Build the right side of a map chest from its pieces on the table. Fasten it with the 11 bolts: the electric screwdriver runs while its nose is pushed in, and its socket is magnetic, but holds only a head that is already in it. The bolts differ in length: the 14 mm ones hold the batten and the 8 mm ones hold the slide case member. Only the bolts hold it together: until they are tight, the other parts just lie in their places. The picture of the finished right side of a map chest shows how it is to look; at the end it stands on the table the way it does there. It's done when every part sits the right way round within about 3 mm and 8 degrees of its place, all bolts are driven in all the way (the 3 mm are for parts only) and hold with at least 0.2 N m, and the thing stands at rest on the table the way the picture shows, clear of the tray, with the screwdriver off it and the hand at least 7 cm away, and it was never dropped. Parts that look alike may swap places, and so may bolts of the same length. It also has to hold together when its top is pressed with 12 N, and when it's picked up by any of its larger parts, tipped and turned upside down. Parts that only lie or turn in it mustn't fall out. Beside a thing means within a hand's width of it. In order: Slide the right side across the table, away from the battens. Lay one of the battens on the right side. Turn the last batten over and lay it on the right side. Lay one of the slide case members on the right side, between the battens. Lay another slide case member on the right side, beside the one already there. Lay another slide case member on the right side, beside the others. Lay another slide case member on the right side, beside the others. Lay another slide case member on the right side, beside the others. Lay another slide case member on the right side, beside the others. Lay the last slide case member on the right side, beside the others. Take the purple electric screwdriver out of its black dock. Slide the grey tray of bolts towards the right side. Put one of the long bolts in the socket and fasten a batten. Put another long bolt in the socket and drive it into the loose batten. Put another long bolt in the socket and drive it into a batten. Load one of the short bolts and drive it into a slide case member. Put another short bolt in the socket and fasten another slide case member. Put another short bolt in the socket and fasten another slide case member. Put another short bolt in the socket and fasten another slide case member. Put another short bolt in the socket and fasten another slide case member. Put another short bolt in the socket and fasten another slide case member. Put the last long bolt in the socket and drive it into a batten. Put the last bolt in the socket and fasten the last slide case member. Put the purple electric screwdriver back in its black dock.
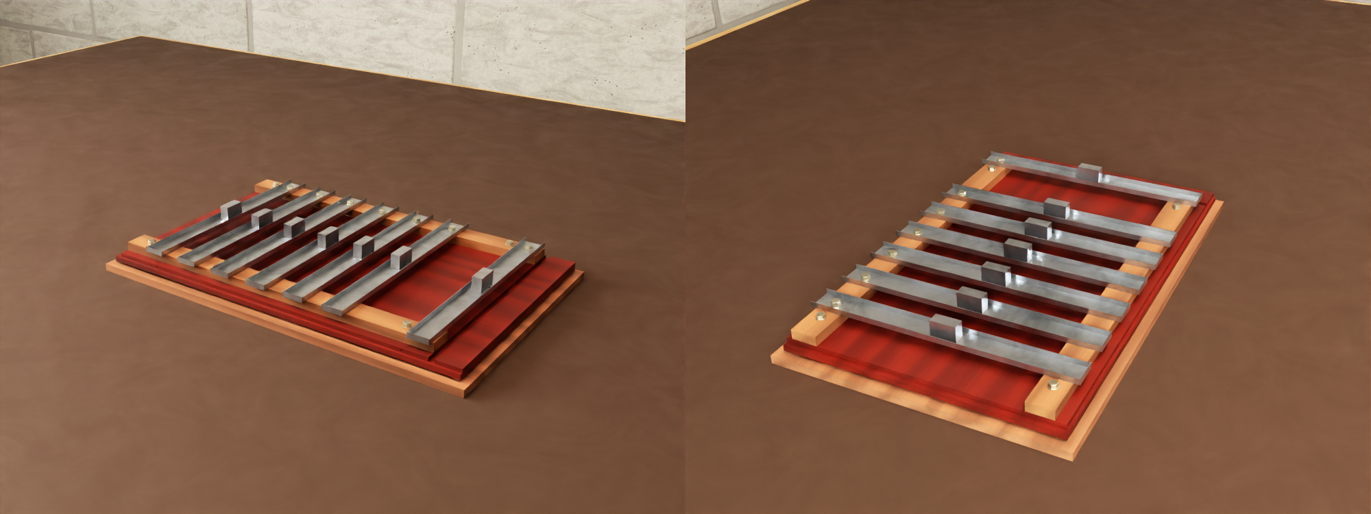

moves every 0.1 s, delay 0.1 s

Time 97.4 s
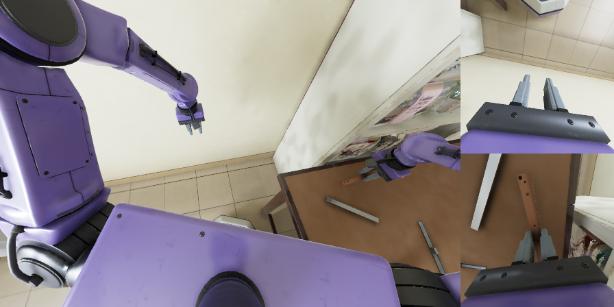C562 R629646305501600500470500596018e627540239 L464635352499600500402499479029e446516300

R431499514500497501500
R430498513e480485535
R429498512500497500500
R428497512e473487537
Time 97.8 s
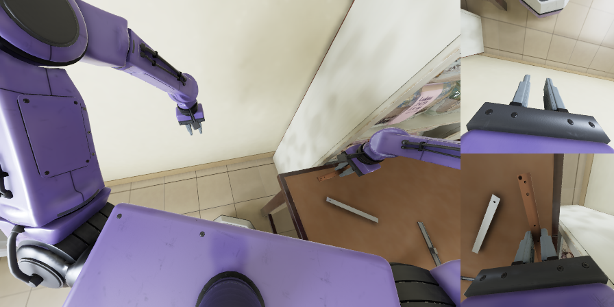C562 R607645310501600500468500595018e621534249 L464635352499600500402499479029e446517300

R428497512500497501500
R428497514
R428498515500497501500e463491542
R428498516500497501500
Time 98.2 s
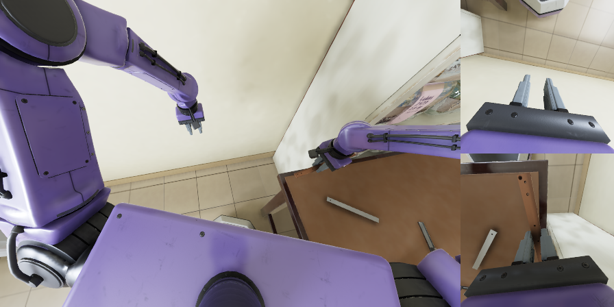C562 R585643314501600500465500594018e612529261 L464635352499600500402499479029e446516300

R432494517500495501500e464497535
R440489520500493501500
R454482522500490501500
R467478523500488501500
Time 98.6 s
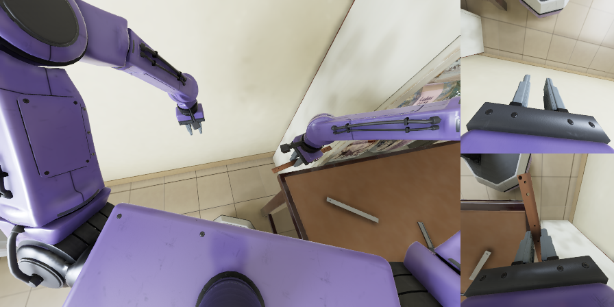C562 R563642319501600500461500592018e599527273 L464635352499600500402499479029e446517300

R481479520500488501500
R490482517500490501500e501504503
R496489511500493501500
R498494506
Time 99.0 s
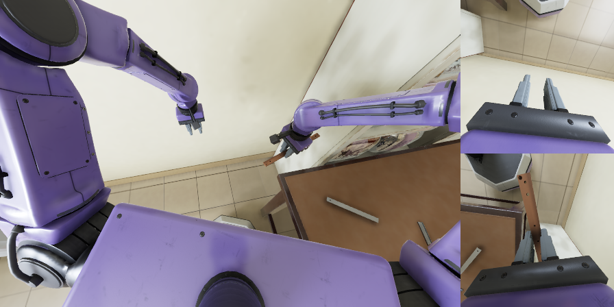C562 R555635326500600500450500586018e596527276 L464635352499600500402499479029e446517300

R499498502500499500500
hold
hold
hold
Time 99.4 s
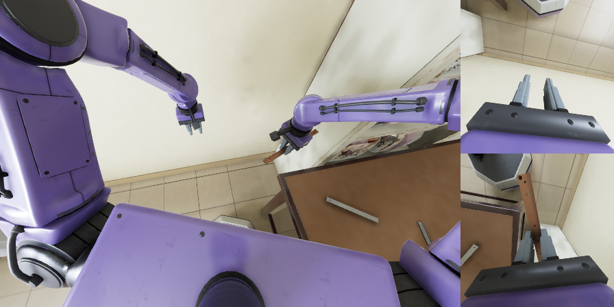C562 R554634328500600500447500585018e596528276 L464635352499600500402499479029e446517300

hold
R501500499 L501500500 B500500495
R505500497500501500500 L506500501500501500500 B500500485
R512500493500503500500 L515500503500503500500 B500500471
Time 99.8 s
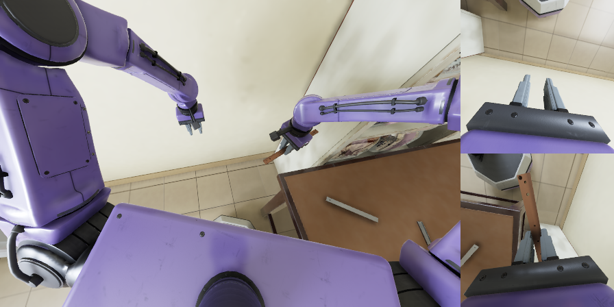C562 R555634328500600500447500585018e596528277 L464635352499600500402499479029e446517300

R520500489500505500500 L525499505500505500500 B500500458
R526500485500507500500 L532499507500507500500 B500500446
R527500484500507500500e517497481 L534499506500508500500 B500500436
R525500484500507500500 L532500506500507500500 B500500428
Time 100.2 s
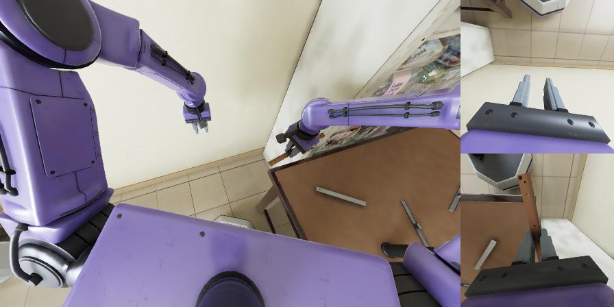C562 R560634324500600500452500588018e598527275 L471635353499600500401499484029e447518300

R521500485500506500500 L528500504500506500500 B500500423
R517499488500505500500 L523500503500505500500 B500500419
R512499491500504500500 L517499502 B500500418
R508499494 L510500500 B500500419
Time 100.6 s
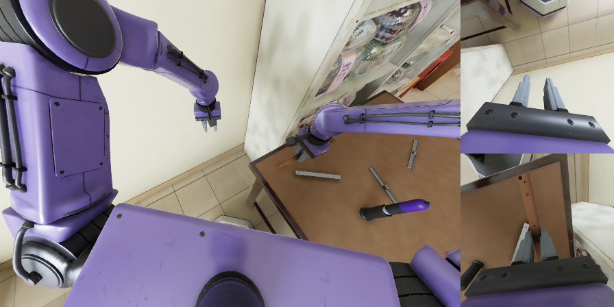C562 R567634320499600500458500591018e603526270 L480635355499600500400499491029e451520301

R503500497 L504500500501501500500 B500500423
R498500501500500499500 L497500499501500500500 B500500429
R493500505500498499500 L491500499500499500500 B500500438
R488500508500497499500 L484500498500497500500 B500500448
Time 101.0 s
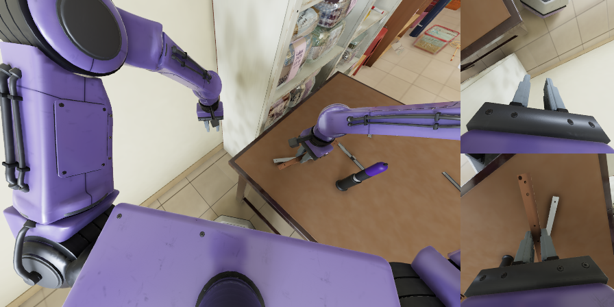C562 R568634319500600500459500591018e604525268 L481635355499600500400499492029e453521302

R483499511500495500500 L478500497500495500500 B500500459
R479500513500494500500 L473500496500494500500 B500500471
R476499515500493500500e489506517 L469500495500493500500 B500500484
R474500515500493500500 L467500494500493499500
